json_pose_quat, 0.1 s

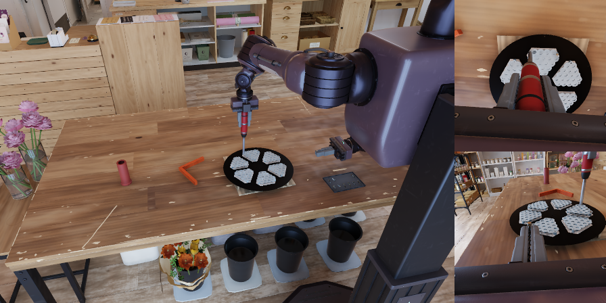R 450 -14 883, 0 99 -13, 100 0 0, 2. L 634 263 956, 0 0 -100, 0 -100 0, 29. Base. Camera -520 563 1644, 80 -16 -58, -20 -98 -1
{"right": {"position": [0.450, -0.014, 0.883], "rotation": [0.466, -0.531, -0.531, -0.468], "gripper": 0.002}, "left": {"position": [0.634, 0.263, 0.956], "rotation": [0.002, 1.000, 0.002, 0.000], "gripper": 0.029}, "base": [0.000, 0.000, 0.000]}

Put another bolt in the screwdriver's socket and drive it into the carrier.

{"right": {"position": [0.450, -0.014, 0.882], "gripper": 0.000}, "left": {"position": [0.633, 0.263, 0.952], "rotation": [0.000, 1.000, -0.002, 0.000], "gripper": 0.000}}
